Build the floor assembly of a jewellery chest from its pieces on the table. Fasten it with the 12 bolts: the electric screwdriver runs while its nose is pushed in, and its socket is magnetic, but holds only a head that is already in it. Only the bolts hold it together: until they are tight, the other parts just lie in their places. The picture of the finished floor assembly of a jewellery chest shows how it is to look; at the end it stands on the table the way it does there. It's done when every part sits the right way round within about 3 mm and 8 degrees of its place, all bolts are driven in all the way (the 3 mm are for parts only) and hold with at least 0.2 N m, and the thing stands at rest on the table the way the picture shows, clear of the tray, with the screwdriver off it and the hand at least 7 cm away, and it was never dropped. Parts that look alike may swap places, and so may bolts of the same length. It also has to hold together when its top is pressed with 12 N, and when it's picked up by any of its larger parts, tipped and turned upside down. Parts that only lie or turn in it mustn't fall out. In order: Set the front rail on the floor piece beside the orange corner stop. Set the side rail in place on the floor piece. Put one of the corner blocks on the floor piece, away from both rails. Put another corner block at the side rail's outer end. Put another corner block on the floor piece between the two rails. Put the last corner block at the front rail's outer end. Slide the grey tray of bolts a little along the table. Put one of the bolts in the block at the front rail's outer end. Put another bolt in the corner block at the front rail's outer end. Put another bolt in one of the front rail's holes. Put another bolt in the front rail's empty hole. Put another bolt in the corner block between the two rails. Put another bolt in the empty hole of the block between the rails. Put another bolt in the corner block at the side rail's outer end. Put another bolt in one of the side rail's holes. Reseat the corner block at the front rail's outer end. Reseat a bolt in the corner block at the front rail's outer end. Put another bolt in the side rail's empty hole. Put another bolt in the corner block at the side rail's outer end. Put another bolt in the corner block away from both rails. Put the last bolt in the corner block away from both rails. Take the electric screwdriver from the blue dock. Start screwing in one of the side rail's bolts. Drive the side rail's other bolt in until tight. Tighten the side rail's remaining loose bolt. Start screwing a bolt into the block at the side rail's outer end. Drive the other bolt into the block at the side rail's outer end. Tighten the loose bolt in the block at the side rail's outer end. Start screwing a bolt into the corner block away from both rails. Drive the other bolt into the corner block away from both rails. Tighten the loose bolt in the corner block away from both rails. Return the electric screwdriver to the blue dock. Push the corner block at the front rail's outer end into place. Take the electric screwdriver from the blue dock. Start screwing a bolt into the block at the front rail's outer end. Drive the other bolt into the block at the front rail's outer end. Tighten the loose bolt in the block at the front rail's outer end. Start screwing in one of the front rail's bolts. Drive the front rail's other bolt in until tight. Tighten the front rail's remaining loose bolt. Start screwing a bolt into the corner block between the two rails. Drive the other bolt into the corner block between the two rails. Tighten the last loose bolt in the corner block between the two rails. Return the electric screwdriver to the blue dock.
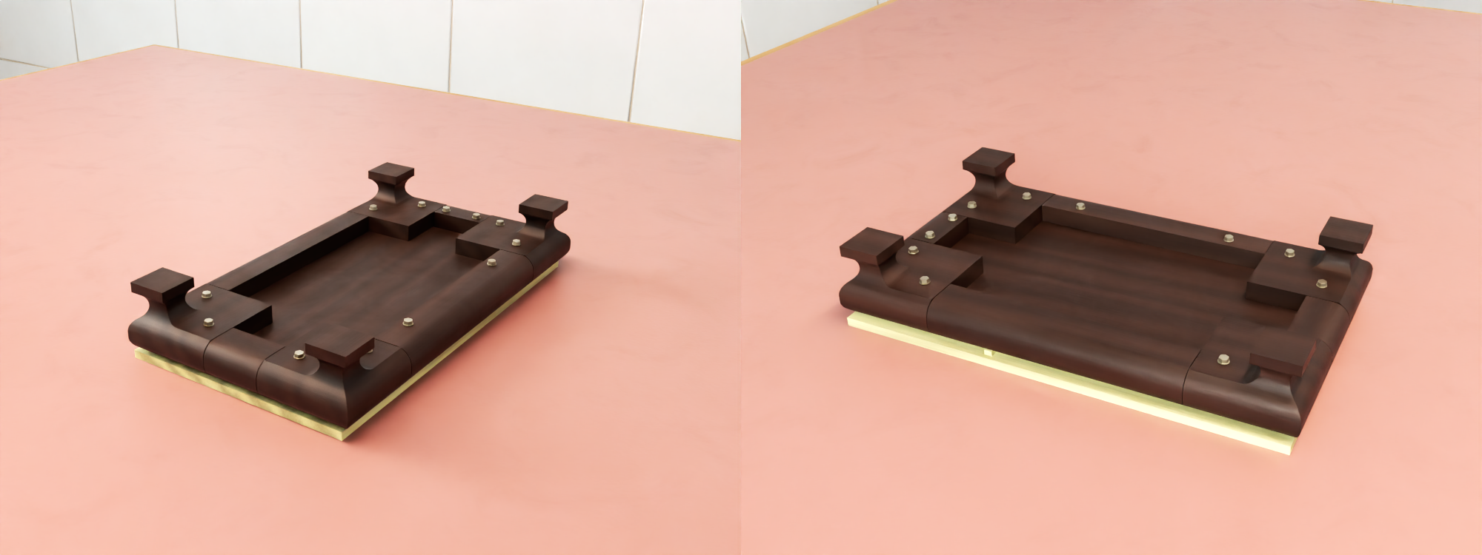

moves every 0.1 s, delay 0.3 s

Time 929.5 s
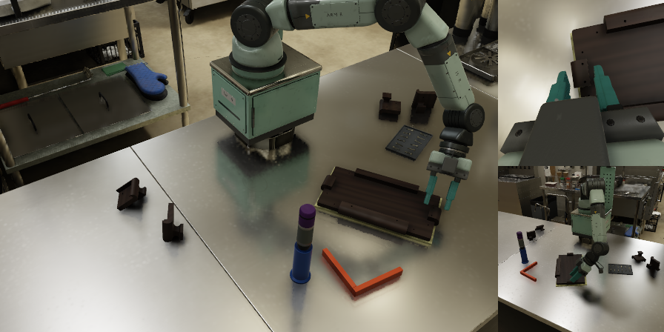C540 R618705458474577442409501542038e586596511

R500488548508498497503
R500491549508498497500
R500493550508498497500
R499494549509498497500
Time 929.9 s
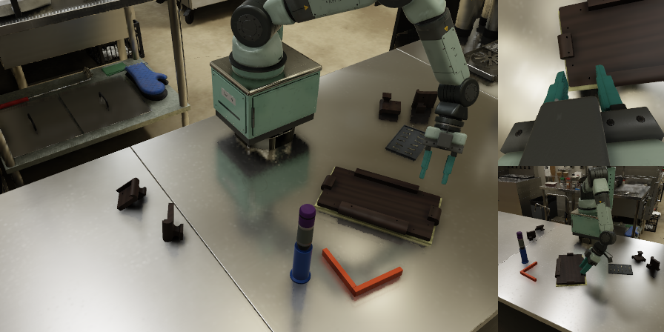C540 R618698479480585451408501539042e582583516

R500495551509498497504
R500495550508498497500
R499496549508498497506e494487509
R500496550509498497500
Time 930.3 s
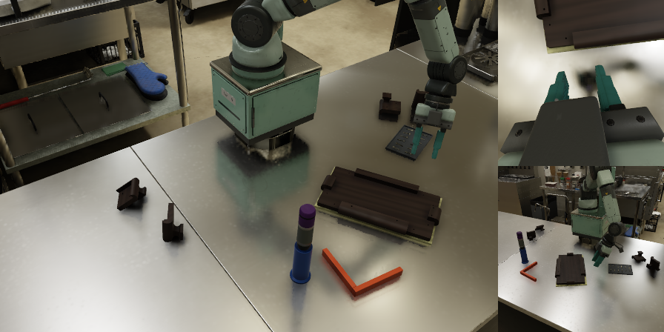C540 R618695501486591461407501536046e580575522

R500496549509498497500
R501497551509498497500
R500498551509498497503
R500498551508498497500e499496509
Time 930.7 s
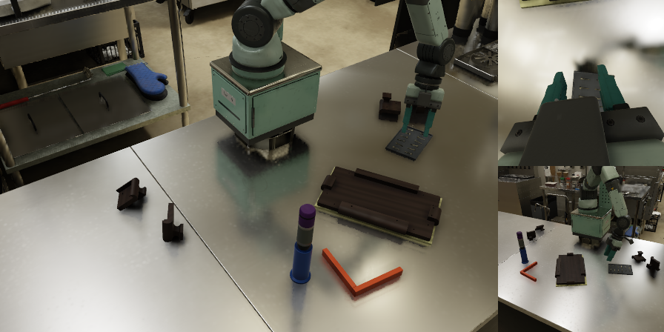C540 R617693523491596473406501533048e578570527

R500498552508498497500
R500499551509498498500
R500500552509497498500
R500500553509497497500
